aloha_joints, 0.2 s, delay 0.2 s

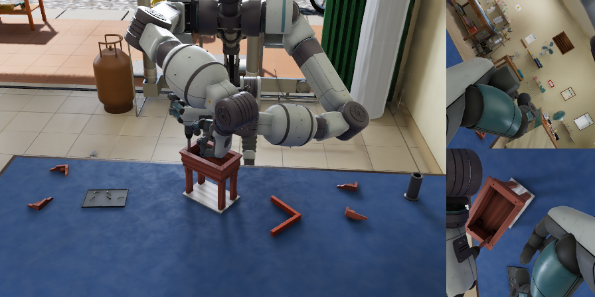R joints 131 5 -118 56 117 -115 -17, 733 -61 1088, -55 -79 -28, 1 33 -94, 2, tips 24 42 133, 27 75 135, 9 54 93. L joints 73 34 -57 113 129 -32 26, 541 -160 1106, -66 -75 7, -75 66 -2, 0, tips 48 -77 127, 30 -52 81, 8 -50 80. Torso joints 437. Base. Camera 1868 103 1803, -83 -6 -55, -7 100 0
[1.274, 0.592, -0.999, 1.972, 2.251, -0.563, 0.453, 0.00, 0.048, -0.077, 0.127, 0.030, -0.052, 0.081, 0.008, -0.050, 0.080, 2.294, 0.081, -2.053, 0.979, 2.042, -2.009, -0.292, 0.02, 0.024, 0.042, 0.133, 0.027, 0.075, 0.135, 0.009, 0.054, 0.093, 0.437, 0.000, 0.000, 0.000]

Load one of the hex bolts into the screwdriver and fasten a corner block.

[1.303, 0.599, -1.030, 1.982, 2.217, -0.550, 0.467, 0.00, 0.046, -0.079, 0.126, 0.030, -0.058, 0.071, 0.008, -0.054, 0.075, 2.295, 0.082, -2.052, 0.980, 2.043, -2.009, -0.291, 0.02, 0.025, 0.043, 0.133, 0.027, 0.074, 0.135, 0.009, 0.054, 0.092, 0.437, 0.000, 0.000, 0.000]
